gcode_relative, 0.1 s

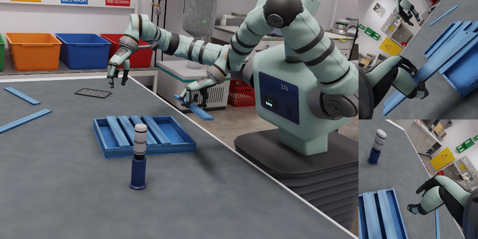R 594 -251 220, 1 0 -100, 91 42 1, 22, tips 13 15 104, 12 63 106, 5 37 62. L 395 -104 168, 7 -2 -100, -99 15 -7, 17, tips 14 -19 90, 14 -59 91, 5 -38 53. Base. Camera 1013 916 567, -46 -82 -35, -88 46 9

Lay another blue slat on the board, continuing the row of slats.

T1 G91 G1 X0.5 Y0.8 Z-0.1 A0.0 B0.0 C0.0 S21.8
T2 G91 G1 X0.4 Y0.8 Z-0.1 A0.0 B0.0 C0.0 S1.7
M100 (base) -0.7 -16.3 0.0
